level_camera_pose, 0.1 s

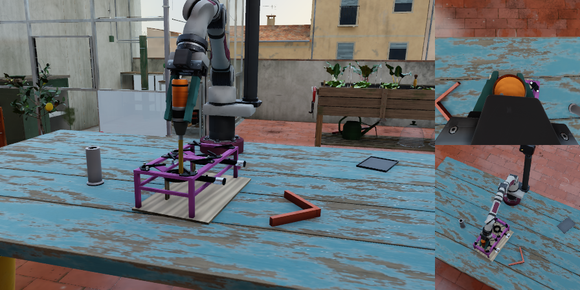R -82 127 771, -16 90 -41, -93 -1 36, 34. Camera 364, 0 24 97, 100 -1 0
R479532443484590459407499536034

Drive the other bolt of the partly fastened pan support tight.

R479533443484590459407499536000
